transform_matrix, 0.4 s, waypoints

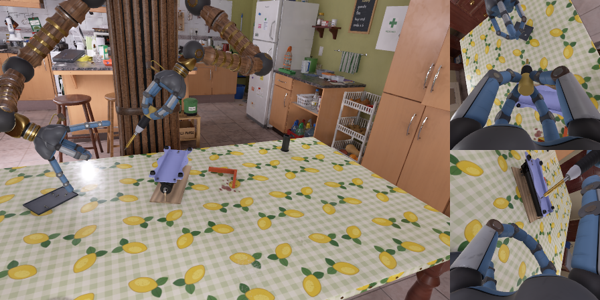R 566 -306 920, 6 83 -55, 98 6 20, 0, tips 0 -7 161, 135 0 166, 0 7 162, -136 0 166. L 538 -80 1063, 12 -61 -78, -95 -29 9, 24, tips 0 26 177, 22 -2 178, 0 -17 177, -20 -1 178. Base. Camera 1577 -231 1394, -83 37 -42, 38 92 6
right matrix: -0.199 0.978 0.060 0.566 0.550 0.061 0.833 -0.306 0.811 0.198 -0.550 0.920; gripper: 0.000; thumb: 0.000 -0.007 0.161; index: 0.135 0.000 0.166; middle: 0.000 0.007 0.162; ring: -0.136 0.000 0.166
left matrix: 0.285 -0.951 0.117 0.538 -0.732 -0.295 -0.614 -0.080 0.619 0.089 -0.780 1.063; gripper: 0.024; thumb: 0.000 0.026 0.177; index: 0.022 -0.002 0.178; middle: 0.000 -0.017 0.177; ring: -0.020 -0.001 0.178
base: 0.000 0.000 0.000

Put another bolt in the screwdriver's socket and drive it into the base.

right matrix: -0.533 0.845 0.050 0.557 0.628 0.355 0.692 -0.343 0.567 0.400 -0.720 0.893; gripper: 0.012; thumb: 0.000 -0.016 0.163; index: 0.146 0.000 0.158; middle: 0.000 0.016 0.163; ring: -0.146 0.000 0.157
left matrix: 0.302 -0.950 0.077 0.489 -0.923 -0.312 -0.226 0.001 0.238 -0.003 -0.971 1.080; gripper: 0.009; thumb: -0.003 -0.007 0.154; index: -0.015 0.006 0.151; middle: 0.000 0.015 0.154; ring: 0.017 0.006 0.152
